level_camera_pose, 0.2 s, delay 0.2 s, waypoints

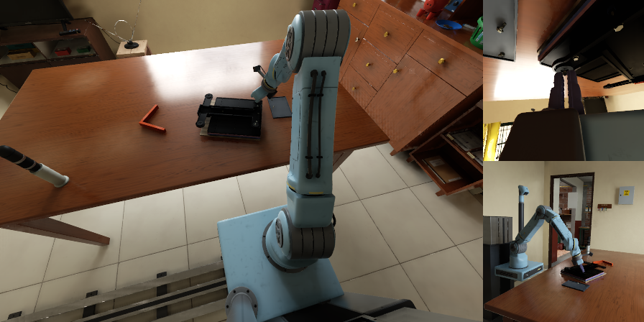R 82 545 691, -32 90 29, -67 0 -74, 6. Base. Camera 616, 0 84 54, 100 0 0
R521636423468590529433500426006 B500500500

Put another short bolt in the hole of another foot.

R520636424486598512433500426000
